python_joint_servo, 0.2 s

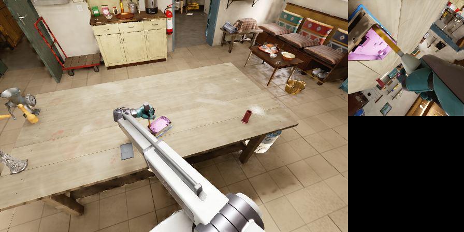R joints -23 75 278 -72 -99 9, 729 68 163, -46 -88 -11, 87 -42 -26, 0, tips 37 65 102, 19 31 75, 5 29 74, -8 25 71, -21 27 71. Torso joints 685. Base. Camera 31 150 904, 65 -19 -73, -27 -96 0
arm.servo_j([-0.398, 1.310, 0.278, -1.260, -1.723, 0.164])
arm.gripper.move(0.000)
arm.move_thumb(0.037, 0.065, 0.102)
arm.move_index(0.019, 0.031, 0.075)
arm.move_middle(0.005, 0.029, 0.074)
arm.move_ring(-0.008, 0.025, 0.071)
arm.move_little(-0.021, 0.027, 0.071)
torso.move(0.685)
base.move(0.000, 0.000, 0.000)

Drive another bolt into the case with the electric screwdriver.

arm.servo_j([-0.397, 1.312, 0.277, -1.255, -1.721, 0.167])
arm.move_thumb(0.035, 0.073, 0.097)
arm.move_index(0.020, 0.031, 0.055)
arm.move_middle(0.005, 0.029, 0.068)
arm.move_ring(-0.009, 0.027, 0.052)
arm.move_little(-0.017, 0.027, 0.046)
